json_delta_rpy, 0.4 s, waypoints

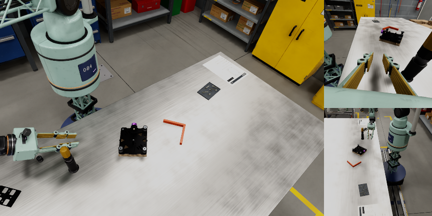R 290 -327 61, 48 75 -46, 82 -57 -8, 40. Base. Camera 876 -629 1011, -26 59 -76, 86 50 9

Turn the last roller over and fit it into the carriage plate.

{"arm": {"position": {"x": -9.1, "y": -4.0, "z": -22.6}, "rotation": {"roll": -2.2, "pitch": -3.9, "yaw": 3.6}}, "base": {"forward": 0.0, "left": -0.1, "turn_left": 0.0}}
